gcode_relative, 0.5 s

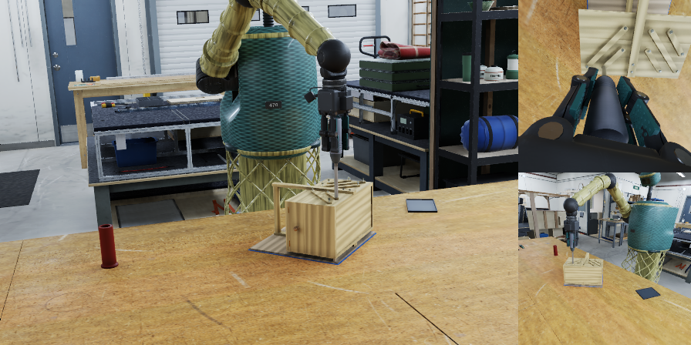R 869 132 314, 0 0 -100, -69 72 0, 32. Base. Camera 2517 -99 626, -97 1 -22, 3 100 -5

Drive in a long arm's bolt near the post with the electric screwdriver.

G91 G1 X-13.7 Y-6.8 Z17.7 A0.0 B0.0 C0.0 S22.8
